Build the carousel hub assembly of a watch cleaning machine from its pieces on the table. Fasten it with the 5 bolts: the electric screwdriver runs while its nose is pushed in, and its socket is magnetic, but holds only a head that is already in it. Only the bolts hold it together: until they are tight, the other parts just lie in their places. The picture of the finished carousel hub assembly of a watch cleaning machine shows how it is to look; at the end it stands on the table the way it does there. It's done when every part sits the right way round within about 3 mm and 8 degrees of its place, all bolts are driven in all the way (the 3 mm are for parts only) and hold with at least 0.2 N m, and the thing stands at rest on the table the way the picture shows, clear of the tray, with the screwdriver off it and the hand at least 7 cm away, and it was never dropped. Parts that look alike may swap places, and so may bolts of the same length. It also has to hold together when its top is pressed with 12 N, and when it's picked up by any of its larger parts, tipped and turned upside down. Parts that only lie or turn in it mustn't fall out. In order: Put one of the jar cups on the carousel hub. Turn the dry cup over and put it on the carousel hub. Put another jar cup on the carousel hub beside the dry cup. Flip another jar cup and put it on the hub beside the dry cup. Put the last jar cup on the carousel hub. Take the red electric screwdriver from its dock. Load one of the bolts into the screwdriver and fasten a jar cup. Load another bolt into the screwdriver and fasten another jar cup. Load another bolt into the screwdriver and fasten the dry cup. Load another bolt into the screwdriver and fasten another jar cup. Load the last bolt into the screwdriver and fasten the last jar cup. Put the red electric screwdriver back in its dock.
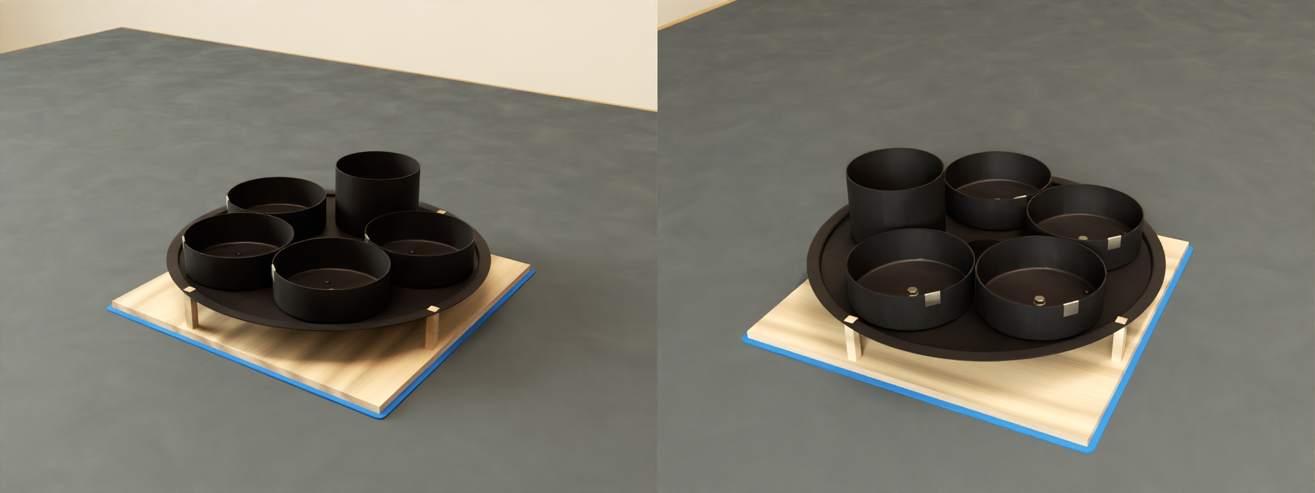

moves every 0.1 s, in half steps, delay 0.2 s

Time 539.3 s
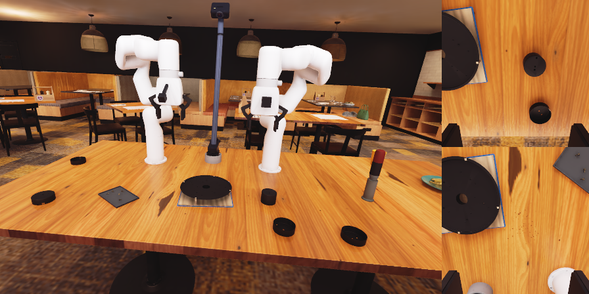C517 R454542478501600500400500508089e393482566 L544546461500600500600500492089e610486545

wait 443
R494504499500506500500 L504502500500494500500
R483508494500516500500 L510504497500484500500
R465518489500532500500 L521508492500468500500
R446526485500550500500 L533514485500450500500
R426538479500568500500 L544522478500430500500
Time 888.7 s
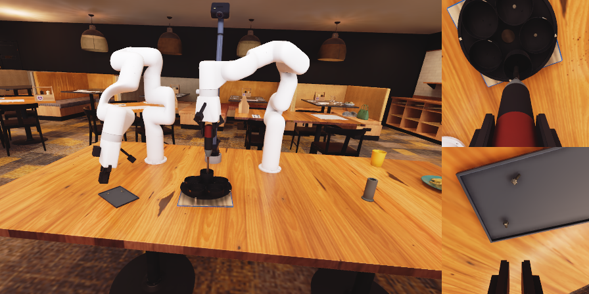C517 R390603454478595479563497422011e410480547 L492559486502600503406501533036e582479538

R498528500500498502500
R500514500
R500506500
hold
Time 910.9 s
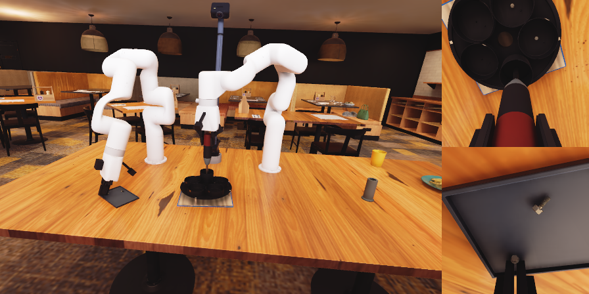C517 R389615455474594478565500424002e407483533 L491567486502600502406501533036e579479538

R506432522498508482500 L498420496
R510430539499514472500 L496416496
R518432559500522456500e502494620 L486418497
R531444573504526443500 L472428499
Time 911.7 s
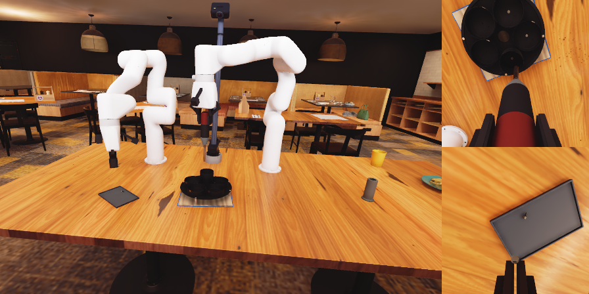C517 R396590472514597480540475412002e409481574 L486543486502600503406501533036e576479538

R601498524528526435500 L397474494
R601512504530522437500 L403478493500500500500e391536499
R596522491531518443500 L415484498
R587520481527516451500 L430492503
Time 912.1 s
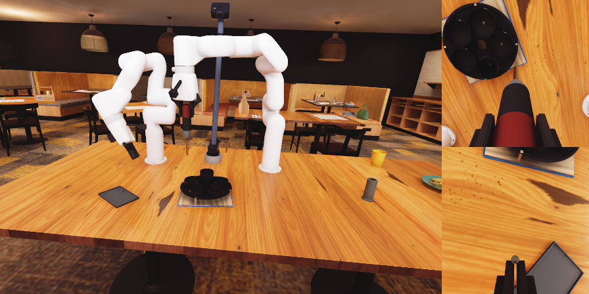C517 R416585481555583486509478403002e405483580 L466537485503600504406502534036e554483538

R569512483519512466500 L452500501
R557506488514506479500 L470506497
R539498492509504489500 L486510499
R526496495 L498508500
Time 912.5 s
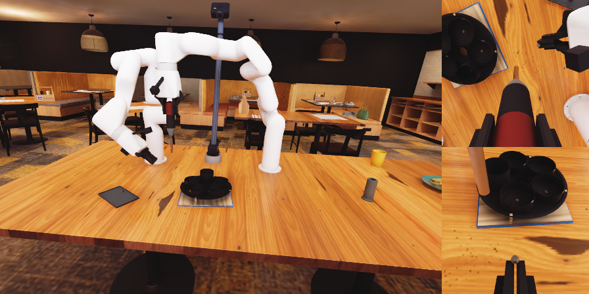C517 R434588479579561492494496400002e405479560 L451536485503600503406502534036e538490536

R512498499
L500498500
hold
hold
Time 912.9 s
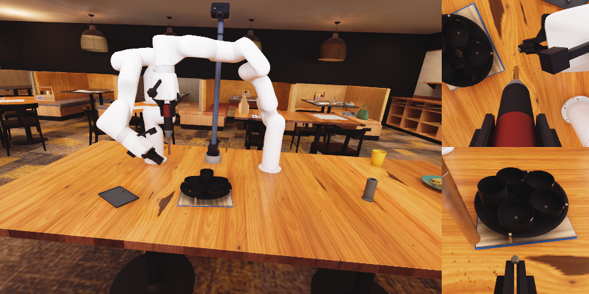C517 R441588478582557493492500400002e406479558 L449538485503600503406502534036e537491536

hold
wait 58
L500498498500498500500
L500498496500494500500
L497496490500488500500
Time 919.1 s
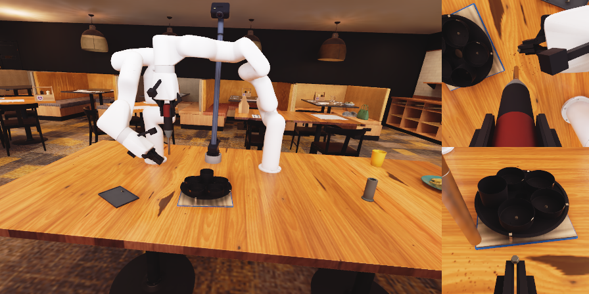C517 R441588478582557493492500400002e406479558 L449538485503600503406502534036e537491536

L492496483500478500500
L488496479500470500500
L486496477500466500500
L487496475500466500500
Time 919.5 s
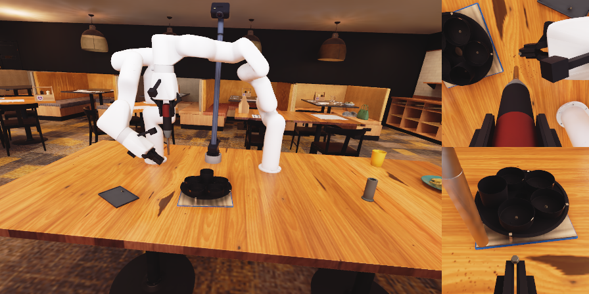C517 R441588478582557493492500400002e406479558 L448538484503600504404502527036e536492535

L490500477500474500500
L492500483500482500500
L495500492500490500500
R500498500
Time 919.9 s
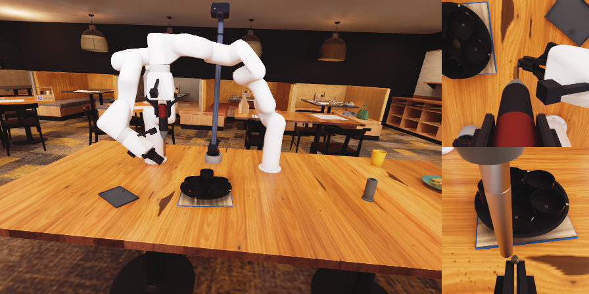C517 R441588478582557493492500400002e406479558 L446537479502600504400502503036e531497532

L500500500
L500500500
L500500500
L500500500
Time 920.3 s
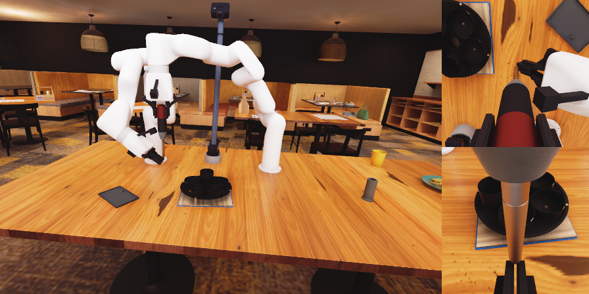C517 R441587478582557493492500400002e406479558 L445538477502600504400502496036e530497531

hold
L502500500
hold
L500498502
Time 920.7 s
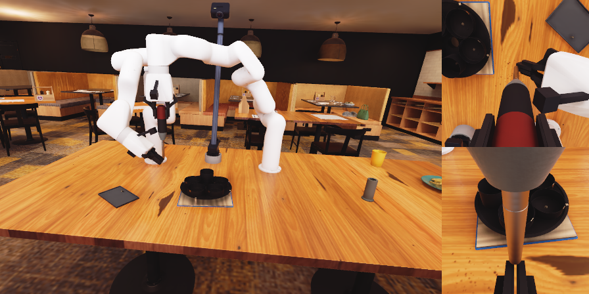C517 R441587478582557493492500400002e406479558 L445539477502600504400502496036e530497531

hold
L498498500
hold
L502498498
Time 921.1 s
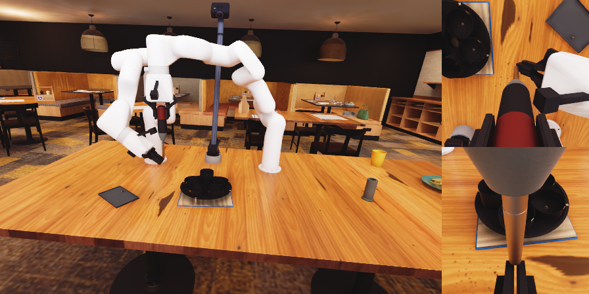C517 R441587478582557493492500400002e406479558 L445539477502600504400502496036e530497531

R500500500 L504498500
L504498502
L502500502
L500500502
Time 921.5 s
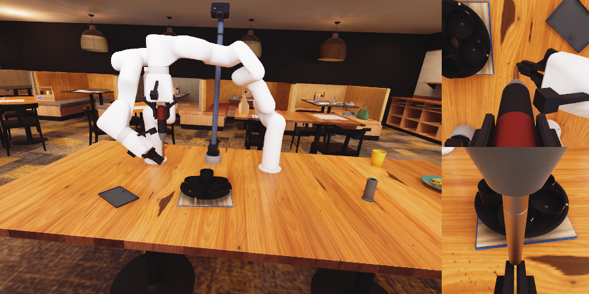C517 R441587478582557493492500400002e406479558 L445539477501600504400501496036e530497531

hold
hold
hold
hold
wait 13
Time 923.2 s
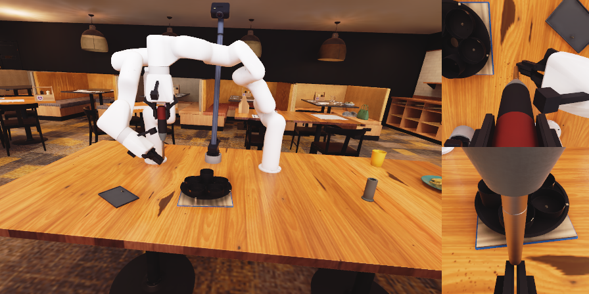C517 R441588478582557493492500400002e406479558 L445539477501600504400501496036e531497532

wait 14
R500500500500500500514
R500500500500500500508
hold
hold
R496502500
R490504501 L500494498
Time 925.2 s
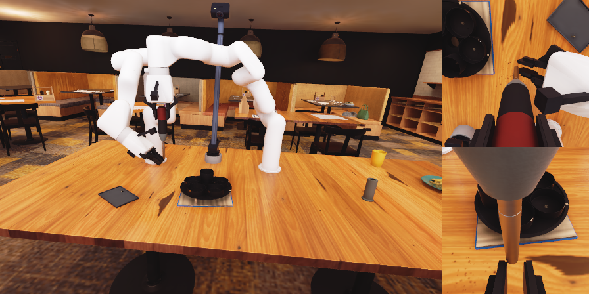C517 R441588478582557493492500400014e406479558 L445540477502600504400502496036e530497532

R480504500496498500500 L508494497
R468504499490494503500 L521496492
R460504498481486508500 L541500484
R455506494469476513500 L562504476
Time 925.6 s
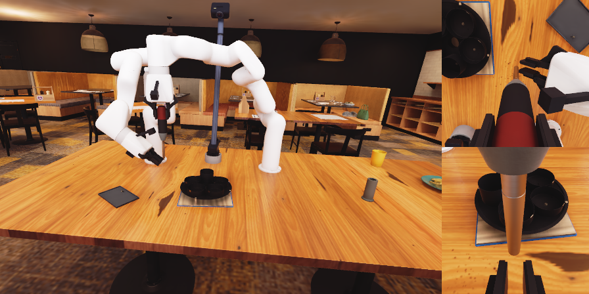C517 R439588478582557493492500400014e406479557 L445539477502600504400502496036e531497532

R461506492458464518504 L579510470
R465506487448452523500 L593518467
R470504485442444526500 L601524464
R473504487442442526500 L603524466
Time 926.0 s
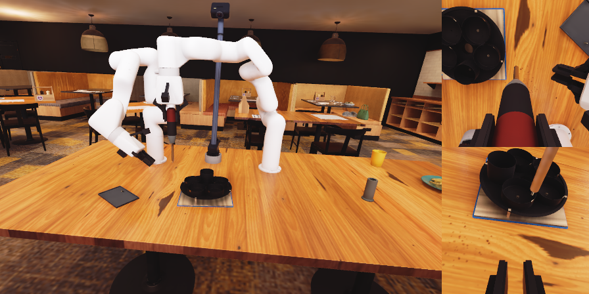C517 R430590477577563494511477403014e406479557 L458541472502600504400502496036e540489534

R475506488444440526497 L603524468
R475506486446436527500 L603522466
R475508488450434527500 L593528469
R475508488452434525500 L580534476
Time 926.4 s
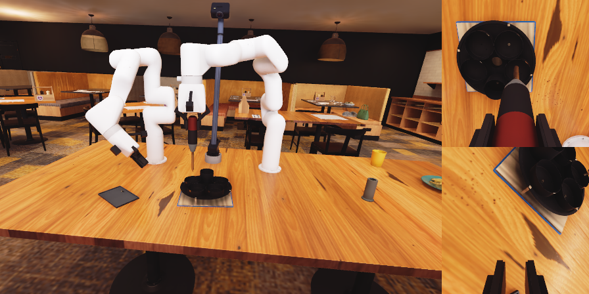C517 R423591474566575495555447436018e405479558 L480547464501600504400502496036e557482535

R475510488456432524500 L565542484
R475510486458428526500 L545540488
R475510488462428526500e494500497 L523532492
R475512488464426524500 L508520497
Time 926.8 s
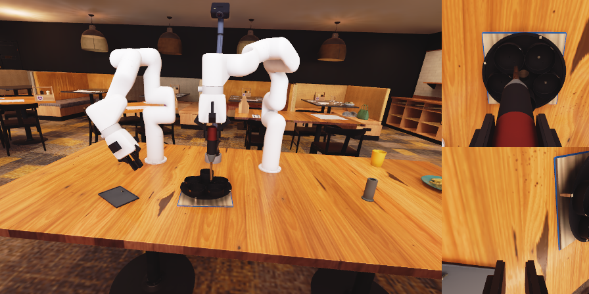C517 R418592472555584496582445486018e405479558 L497554459502600504400502496036e568480535

R475512486466424523500 L502512500
R475514488470422525500
R473514487474420525500 L500498500
R475514486478420524500
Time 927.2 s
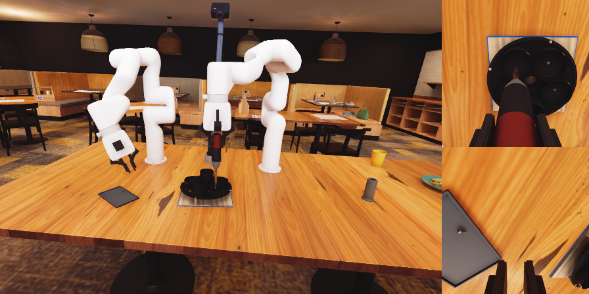C517 R412595469539592497578469554015e405479557 L502561458502600504400502496036e569480535

R475514486480420524500
R475516488482418524500
R477516490486420521500
R479518490492420521500
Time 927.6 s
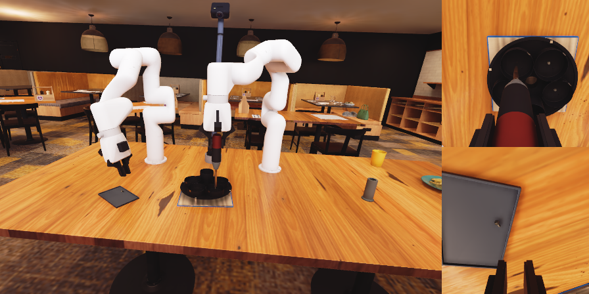C517 R406598466522598499535493593015e407479553 L502561458502600504400502496036e569480535

R479524490494426521500
R481532492496438519500
R488540497499454512500
R494542499501472508500
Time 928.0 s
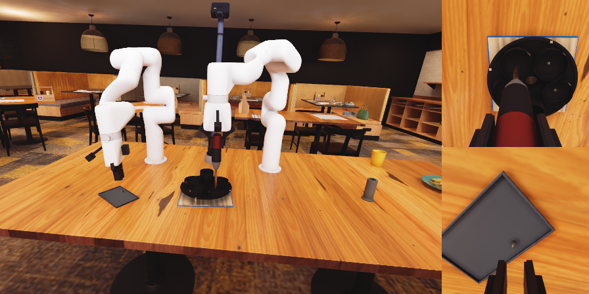C517 R401602463507600500477502597015e409480548 L502561458502600504400502496036e569480535

R496540498498488504500
R500530500
R500518500500500500500
R500508500
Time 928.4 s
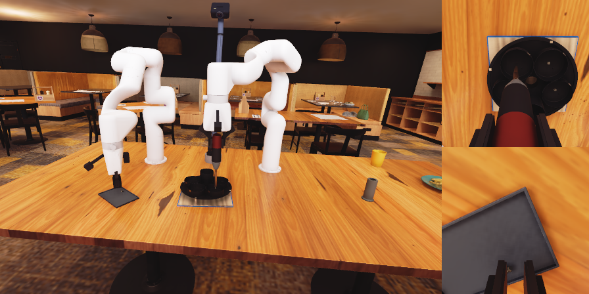C517 R399610463501600501455500589015e413481539 L502561458502600504400502496036e569480535

hold
hold
hold
hold
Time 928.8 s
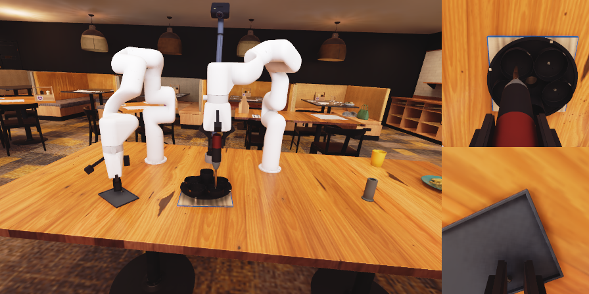C517 R399614463500600500454500589015e414482537 L502561458502600504400502496036e569480535

hold
hold
hold
hold
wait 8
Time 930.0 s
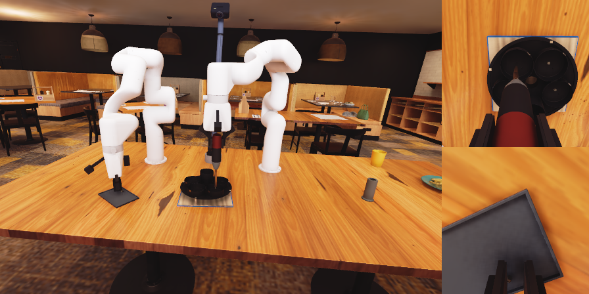C517 R399613463500600500454500589015e414482537 L502561458502600504400502496036e569480535

hold
hold
hold
hold
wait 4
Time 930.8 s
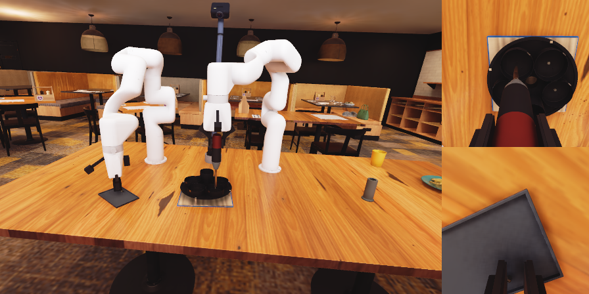C517 R399613463500600500454500589015e414482537 L502561458502600504400502496036e569480535

hold
hold
hold
hold
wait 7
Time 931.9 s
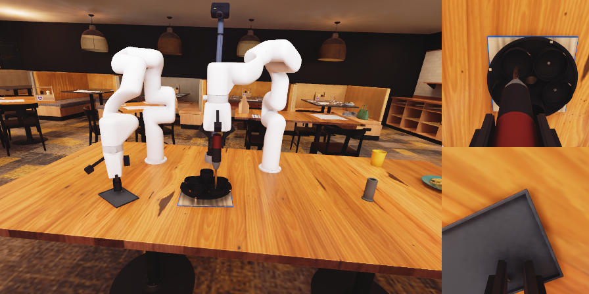C517 R399613463500600500454500589015e414482537 L502561458502600504400502496036e569480535

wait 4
L500498498
L500502498
L500506496
L498510496
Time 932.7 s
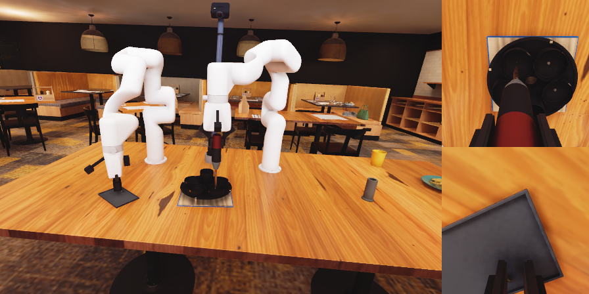C517 R399613463500600500454500589015e414482537 L501561458502600504400502496036e569480535

L498508496
L500506498
hold
L500502502
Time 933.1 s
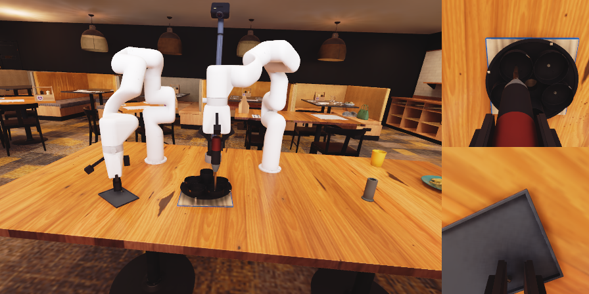C517 R399613463500600500454500589015e414482537 L501563457502600504400502496036e568480535

hold
L500502502
hold
L500502498
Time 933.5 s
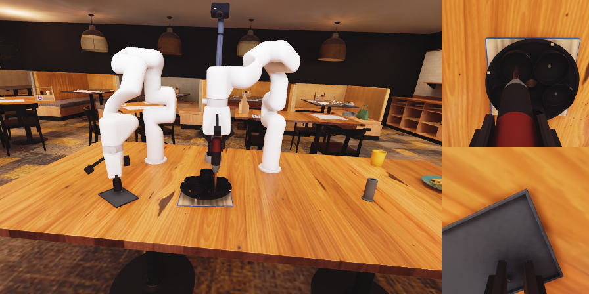C517 R399613463500600500454500589015e414482537 L501564457502600504400502496036e567480535

hold
L500500498
L500500500
hold
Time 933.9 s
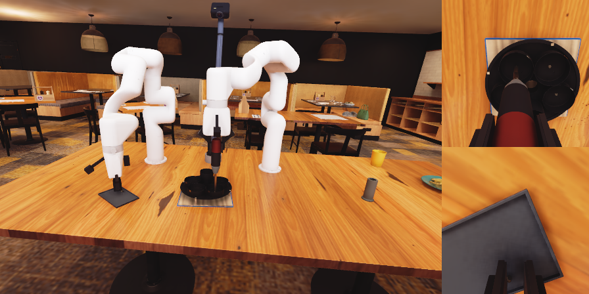C517 R399613463500600500454500589015e414482537 L501565457502600504400502496036e567480535

L500500502
L500498500
L500500500
L500502500
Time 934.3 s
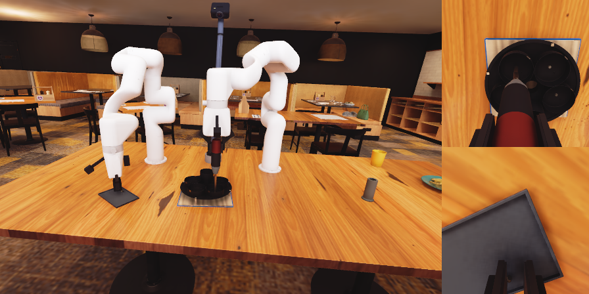C517 R399613463500600500454500589015e414482537 L501565457502600504400502496036e567480535

hold
L500500500
L500500500
hold
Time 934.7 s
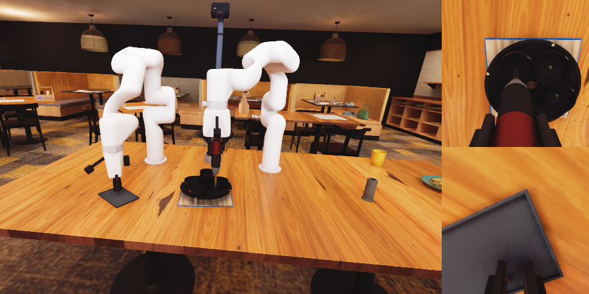C517 R399613463500600500454500589015e414482537 L501566457502600504400502496036e567480535

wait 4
L502500500
L500498500
L500500500
hold
L500502500
hold
hold
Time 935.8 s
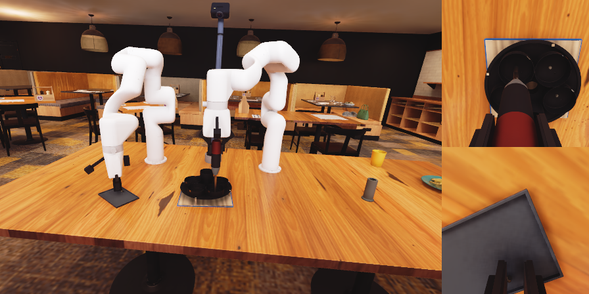C517 R399613463500600500454500589015e414482537 L501566457502600504400502496036e567480535

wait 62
L500504502
L502506502
L502508502
L502512502
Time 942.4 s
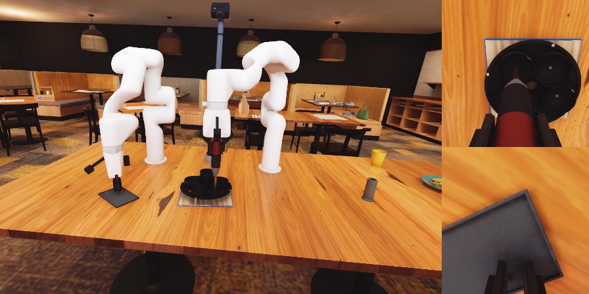C517 R399613463500600500454500589015e414482537 L501566457502600504400502496036e567480535

L502514502
L502514502
L502514502
hold
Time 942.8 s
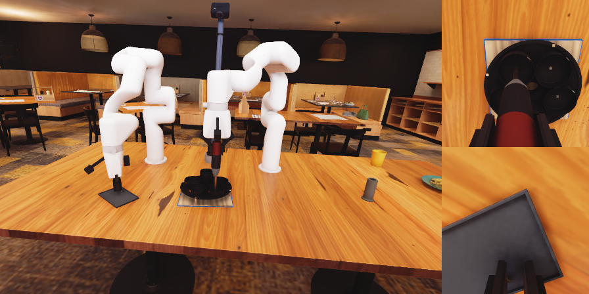C517 R399613463500600500454500589015e414482537 L501567457501600504400501496036e567480535

hold
hold
hold
hold
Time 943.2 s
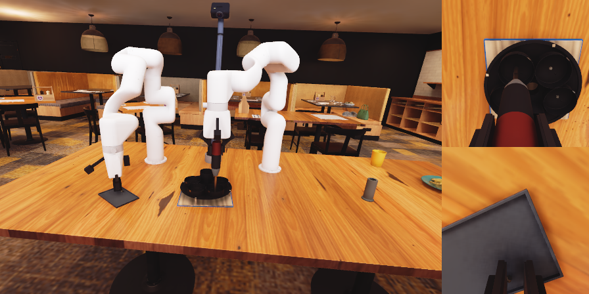C517 R399613463500600500454500589015e414482537 L501567457501600504400501496036e567480535

hold
hold
hold
hold
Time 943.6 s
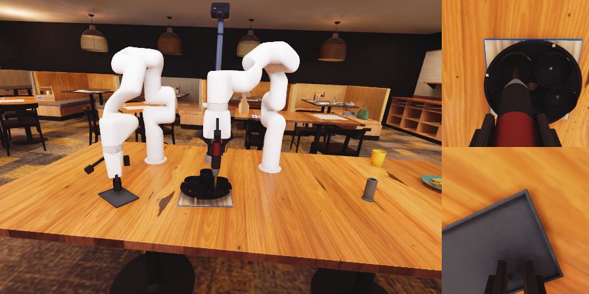C517 R399613463500600500454500589015e414482537 L501567457501600504400501496036e567480535

hold
hold
hold
hold
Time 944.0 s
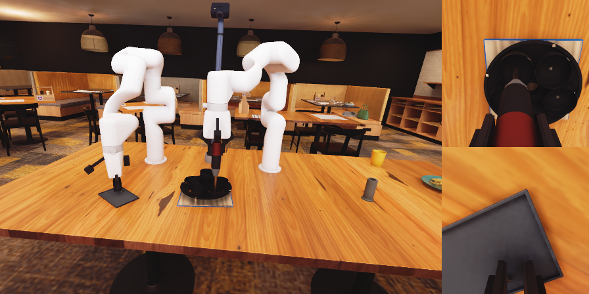C517 R399613463500600500454500589015e414482537 L501568457501600504400501496036e567480535

hold
R502494500
R502484498
R502478496
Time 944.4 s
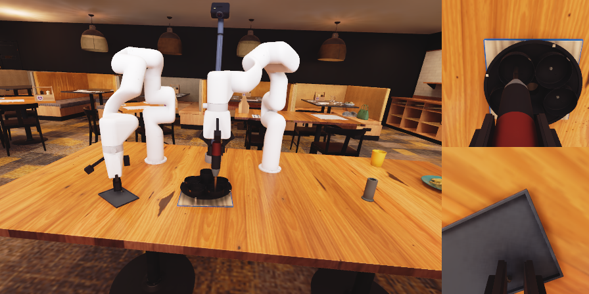C517 R399613463500600500454500589015e414482537 L501568457501600504400501496036e567480535

R503476494500502500500
R506486495
R504502496
R504518498
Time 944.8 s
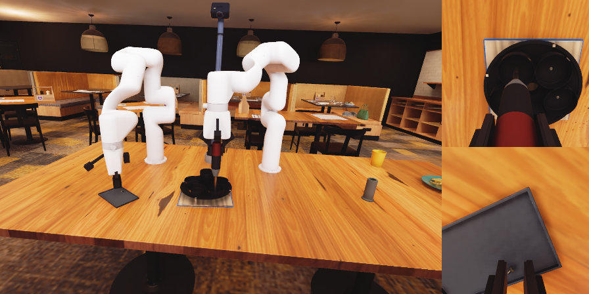C517 R400609462500600500455500589015e413481540 L502568457501600504400501496036e567480535

R502524498
R500520500
R500510500
R500504502
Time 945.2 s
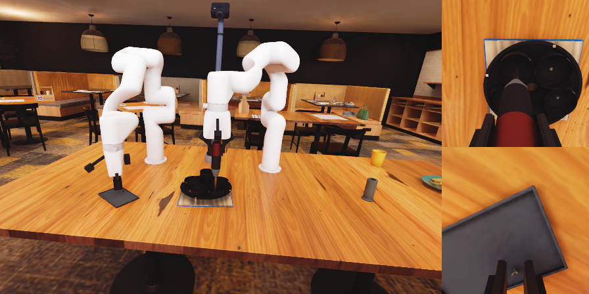C517 R401612461500600500455500589015e414482538 L502568457501600504400501495036e567480535

hold
hold
hold
hold
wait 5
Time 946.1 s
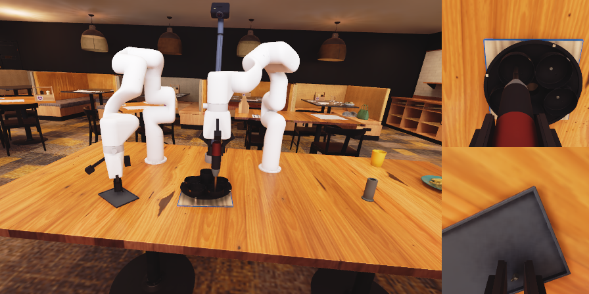C517 R401613462500600500455500589015e415482537 L502568457501600504400501496036e567480535

hold
hold
hold
hold
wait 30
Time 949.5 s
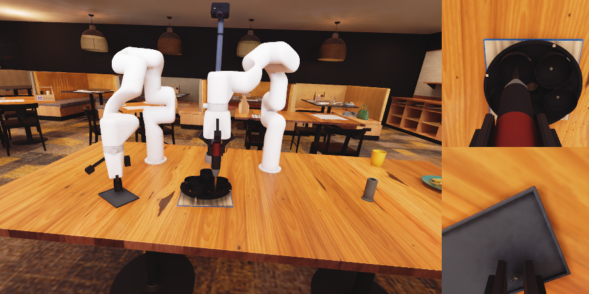C517 R401613462500600500455500589015e415482537 L502568457501600504400501496036e567480535

hold
hold
hold
hold
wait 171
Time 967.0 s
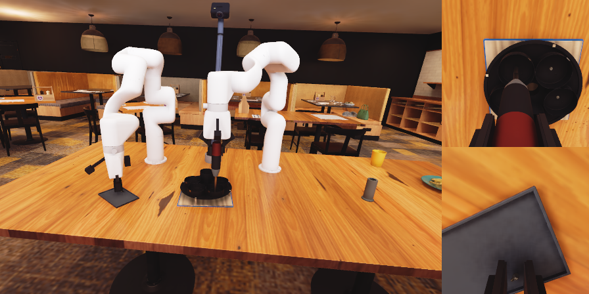C517 R401613462500600500455500589015e415482537 L502568457501600504400501496036e567480535

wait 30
R500502500
R500506500
R500508502
R498508502
R498508500
